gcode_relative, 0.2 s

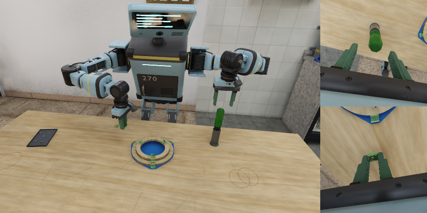R 460 -131 89, -3 1 -100, 96 -26 -4, 19. L 425 356 245, 1 0 -100, 6 -100 0, 66. Base. Camera 1271 146 656, -88 -9 -47, -12 99 2

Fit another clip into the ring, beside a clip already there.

T1 G91 G1 X18.0 Y37.5 Z-1.9 A-0.2 B0.2 C-2.5 S0.0
